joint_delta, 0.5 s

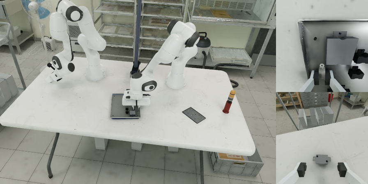R joints -22 16 -25 160 -117 47 -3, 211 -684 57, -25 -79 -56, -95 30 0, 64. L joints -5 34 35 133 -46 26 -101, 460 67 33, 0 0 -100, 17 -99 -1, 11. Camera 1648 196 1075, -80 -8 -60, -13 99 4

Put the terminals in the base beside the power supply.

R495504504497502468499485 L499499500502500499500515
